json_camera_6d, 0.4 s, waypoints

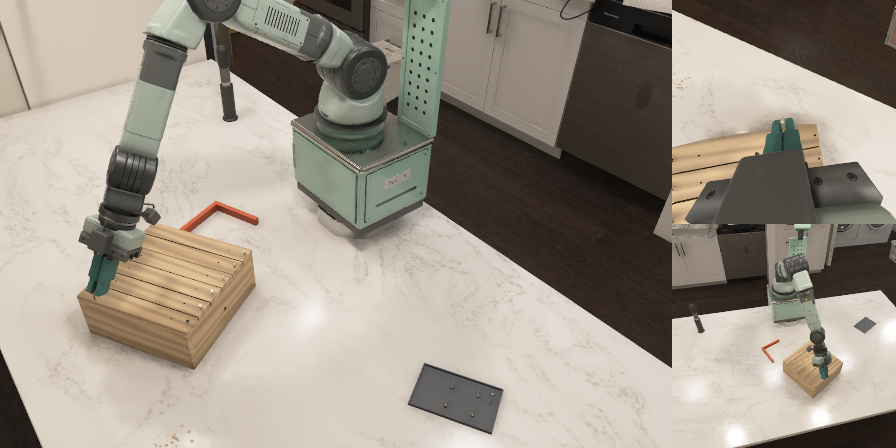R -425 112 1088, -34 91 22, -91 -38 16, 6. Camera 913, 0 -78 -62
{"arm": {"position": [-0.425, 0.112, 1.088], "rotation": [-0.226, 0.147, -0.963, -0.912, -0.380, 0.156], "gripper": 0.006}}

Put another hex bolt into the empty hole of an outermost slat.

{"arm": {"position": [-0.461, 0.094, 1.127], "rotation": [-0.438, 0.031, -0.899, -0.839, -0.373, 0.396], "gripper": 0.000}}
